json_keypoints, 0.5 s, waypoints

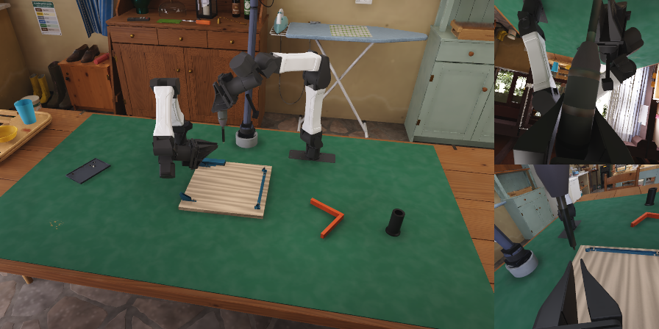R 283 -72 152, -41 89 -22, 91 42 -1, 12. L 270 -62 304, -3 -88 -48, 100 -2 -2, 35. Camera 1441 267 916, -80 -15 -58, -18 98 0
{"right": {"points": [332.0, -178.0, 179.0, 268.3, -78.5, 152.6, 297.8, -65.0, 152.2]}, "left": {"points": [273.1, 43.6, 360.9, 297.4, -62.4, 303.2, 242.3, -61.4, 304.4]}}

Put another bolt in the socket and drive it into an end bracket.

{"right": {"points": [313.4, -69.3, 155.6, 249.0, -1.7, 78.5, 276.6, 15.8, 77.7]}, "left": {"points": [175.4, 145.2, 324.7, 250.0, 64.8, 271.0, 211.7, 41.1, 272.2]}}
